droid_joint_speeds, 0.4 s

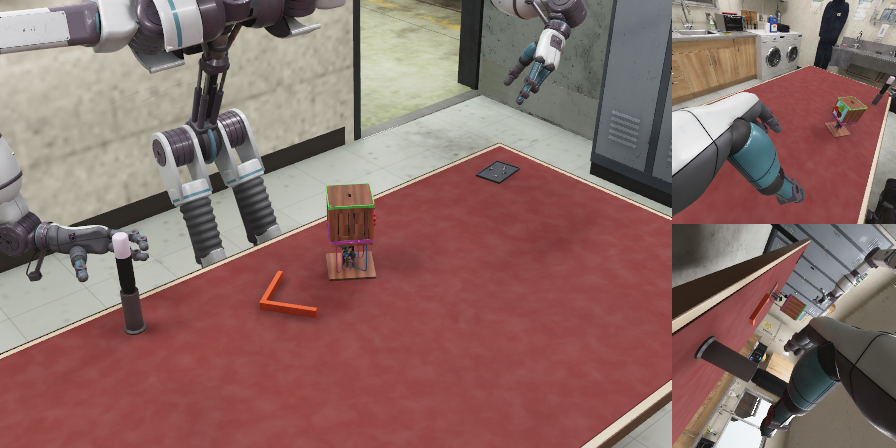R joints 62 103 -111 113 49 69 -87, 364 -527 145, 100 0 1, 0 100 0, 119, tips 22 -13 152, 30 126 155, 6 130 154. L joints 95 88 -76 91 138 -72 -28, 568 510 327, -34 -49 -80, -83 56 0, 68, tips 22 2 153, 21 -118 155, 8 -54 93. Torso joints 484. Base. Camera 1909 -1137 1180, -67 53 -51, 63 78 -2

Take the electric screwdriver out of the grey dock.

[0.01, -0.02, 0.05, -0.01, 0.02, -0.05, 0.03, 0.07, -0.002, 0.016, 0.006, -0.001, -0.009, 0.004, 0.000, -0.007, -0.002, 0.00, 0.00, 0.00, 0.00, 0.00, 0.00, 0.00, 0.43, 0.000, 0.000, 0.000, 0.000, 0.000, 0.000, 0.000, 0.000, 0.000, 0.000, 0.000, 0.000, 0.000]
